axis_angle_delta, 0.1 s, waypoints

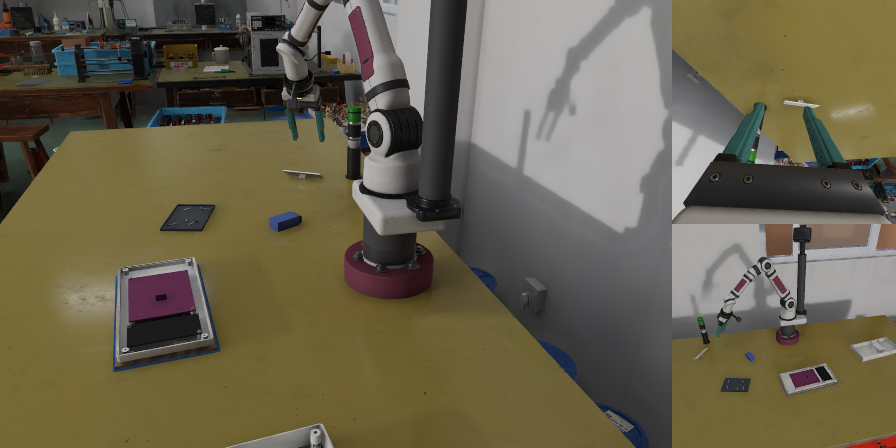R 73 -443 927, -19 -37 -91, 89 -45 -1, 57. Camera 314 918 1303, -20 -89 -41, -97 22 0

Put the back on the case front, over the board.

position: 5.3 5.9 -0.8; rotation: 0.38 -0.18 0.91 10.7
